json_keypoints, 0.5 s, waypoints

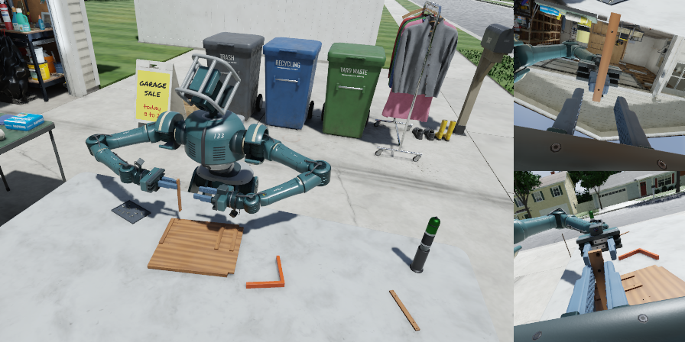R 383 -17 209, 0 100 -2, 100 0 -1, 14. L 380 80 190, 0 -100 0, 100 0 0, 40. Base. Camera 1361 550 930, -83 -21 -51, -27 96 4
{"right": {"points": [383.0, -137.4, 211.4, 366.0, -17.4, 208.9, 400.3, -17.4, 208.5]}, "left": {"points": [380.5, 200.5, 190.4, 410.3, 80.4, 190.1, 350.1, 80.5, 189.9]}, "base": [0.0, 0.0, 0.000]}

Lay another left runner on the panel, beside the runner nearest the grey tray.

{"right": {"points": [381.1, -133.1, 210.2, 370.9, -13.1, 210.2, 391.1, -13.1, 210.1]}, "left": {"points": [380.1, 200.4, 190.1, 409.9, 80.3, 189.8, 349.7, 80.5, 189.6]}}
